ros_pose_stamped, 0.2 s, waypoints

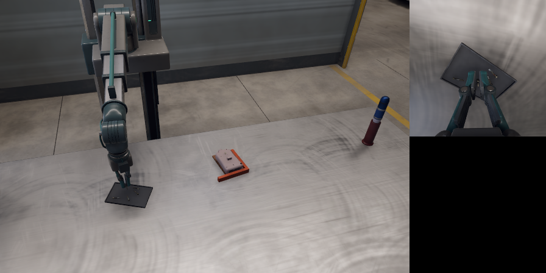R 718 -55 45, -1 0 -100, -23 97 1, 6. Base. Camera 1572 5 888, -76 21 -62, 26 97 1
pose: {position: {x: 0.7180, y: -0.0546, z: 0.0446}, orientation: {x: 0.115, y: -0.993, z: -0.002, w: 0.004}}
gripper: {position: 0.0060}
base: {forward: 0.0000, left: 0.0000, turn_left: 0.000}

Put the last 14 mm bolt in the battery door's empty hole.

pose: {position: {x: 0.7190, y: -0.0277, z: 0.0707}, orientation: {x: 0.036, y: -0.999, z: -0.004, w: 0.031}}
gripper: {position: 0.0002}
base: {forward: 0.0000, left: 0.0002, turn_left: 0.000}
